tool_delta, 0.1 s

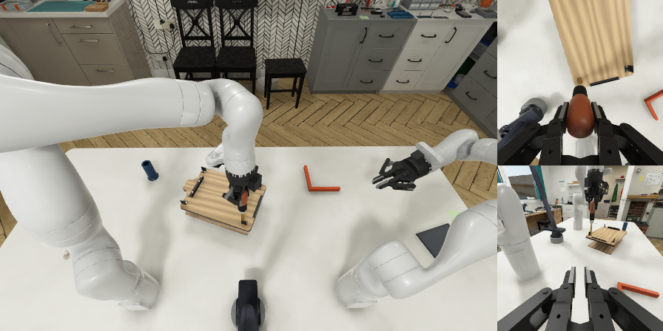R 442 613 432, -92 23 -32, -33 0 94, 13. L -19 559 347, 1 100 0, 57 -1 82, 34. Camera 1581, 0 77 63, 100 0 0

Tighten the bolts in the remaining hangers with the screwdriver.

R500500500500500500500 L500499498500500500466
